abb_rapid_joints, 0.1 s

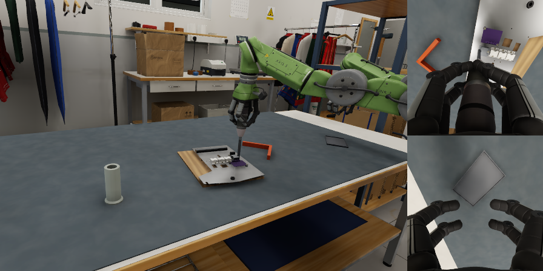R joints 7 14 67 28 54 -141 -35, 592 -256 140, 0 0 -100, 13 99 0, 44, tips 18 -30 131, 18 30 131, -18 30 131, -18 -30 131. L joints 24 14 70 28 59 -139 -58, 570 389 163, 9 -6 -99, -1 100 -6, 0, tips 22 3 141, 18 -9 143, -18 -8 143, -18 18 146. Torso joints 653. Base. Camera -129 990 404, 81 -50 -31, -51 -86 6
T_ROB_R: MoveAbsJ [6.6,14.1,67.2,28.1,54.5,-140.6,-34.8], vmax, fine, tool0;
T_ROB_R: g_MoveTo 43.9;
T_ROB_R: Set_thumb [18.5,-29.9,131.0];
T_ROB_R: Set_index [18.4,30.0,130.8];
T_ROB_R: Set_middle [-18.4,29.6,130.6];
T_ROB_R: Set_ring [-18.4,-29.6,130.6];
T_ROB_L: MoveAbsJ [24.0,13.9,70.1,27.9,59.0,-139.1,-58.2], vmax, fine, tool0;
T_ROB_L: g_MoveTo 0.0;
T_ROB_L: Set_thumb [21.9,2.6,140.7];
T_ROB_L: Set_index [18.4,-8.8,143.0];
T_ROB_L: Set_middle [-18.4,-7.9,143.0];
T_ROB_L: Set_ring [-18.4,18.0,145.9];
Set_torso [652.9];
Set_base [0.0,0.0,0.0];

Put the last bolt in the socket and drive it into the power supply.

T_ROB_R: MoveAbsJ [6.5,14.3,66.9,28.0,54.4,-140.5,-34.8], vmax, fine, tool0;
T_ROB_R: Set_middle [-18.4,29.7,130.6];
T_ROB_R: Set_ring [-18.4,-29.7,130.5];
T_ROB_L: MoveAbsJ [24.0,13.7,69.0,28.6,58.2,-138.1,-59.0], vmax, fine, tool0;
T_ROB_L: Set_thumb [18.1,-3.3,136.5];
T_ROB_L: Set_index [18.4,12.4,131.0];
T_ROB_L: Set_middle [-18.4,11.9,130.9];
T_ROB_L: Set_ring [-18.4,-11.1,130.9];
Set_base [0.0,0.1,0.0];
